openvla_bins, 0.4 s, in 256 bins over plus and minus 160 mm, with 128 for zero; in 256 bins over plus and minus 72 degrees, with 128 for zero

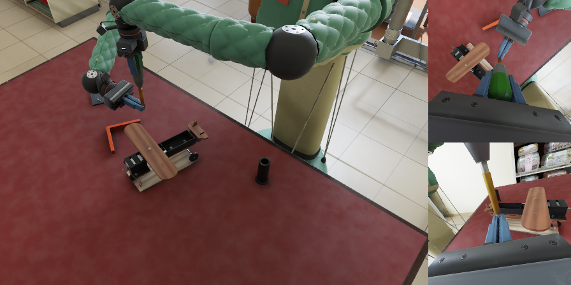R -259 -127 1327, 86 46 -21, -48 64 -60, 3. L -247 -240 1194, 0 67 74, 28 -71 65, 33. Camera 1057, 0 -67 -74

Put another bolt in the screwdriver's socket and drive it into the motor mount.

128 128 127 128 128 128 0 127 127 129 128 77 72 47
